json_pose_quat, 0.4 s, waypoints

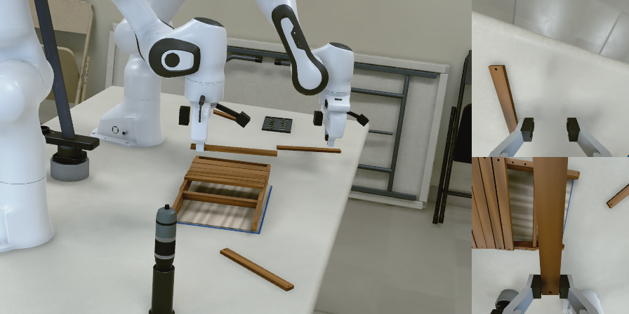R 387 -121 189, 0 0 -100, 22 -98 0, 20. L 627 433 67, 0 0 -100, 29 -96 0, 40. Camera 830 -1692 751, -21 92 -34, 97 25 8
{"right": {"position": [0.387, -0.121, 0.189], "rotation": [0.002, -0.994, -0.109, 0.002], "gripper": 0.020}, "left": {"position": [0.627, 0.433, 0.067], "rotation": [0.000, 0.989, 0.147, 0.002], "gripper": 0.040}}

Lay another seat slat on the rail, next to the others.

{"right": {"position": [0.358, -0.067, 0.146], "rotation": [0.011, -0.994, -0.108, -0.001], "gripper": 0.000}, "left": {"position": [0.627, 0.434, 0.067], "rotation": [0.001, 0.989, 0.146, 0.002]}}
